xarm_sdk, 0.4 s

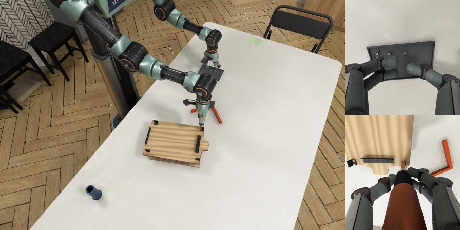R 611 -187 201, -1 2 -100, -42 91 2, 18, tips 0 -18 145, 12 16 146, -12 18 146. L 450 258 50, -1 0 -100, -100 8 1, 11, tips 0 15 129, 12 -14 130, -12 -13 131. Base. Camera 828 -720 1088, -32 45 -83, 86 52 -5
right.set_servo_cartesian([610.6, -187.0, 200.9, 178.7, -0.1, -155.2])
right.set_gripper_position(123)
right.move_thumb(0.0, -18.3, 145.4)
right.move_index(11.5, 16.1, 146.2)
right.move_middle(-11.5, 18.0, 145.6)
left.set_servo_cartesian([450.1, 257.7, 49.7, 179.6, 0.1, -94.7])
left.set_gripper_position(75)
left.move_thumb(0.0, 14.6, 129.4)
left.move_index(11.5, -13.8, 130.3)
left.move_middle(-11.5, -13.4, 130.9)
base.move(0.0, 0.0, 0.0)

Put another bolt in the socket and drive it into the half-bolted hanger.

right.set_servo_cartesian([610.8, -187.3, 208.2, 178.7, 0.0, -155.2])
right.set_gripper_position(22)
right.move_thumb(0.0, 14.1, 127.9)
right.move_index(11.5, -8.5, 134.5)
right.move_middle(-11.5, -9.0, 132.6)
left.set_servo_cartesian([449.8, 257.9, 49.7, 179.6, 0.0, -94.7])
left.set_gripper_position(71)
left.move_thumb(0.0, 13.8, 129.5)
left.move_index(11.5, -13.9, 130.2)
left.move_middle(-11.5, -13.5, 130.8)
base.move(-0.1, 0.0, 0.0)
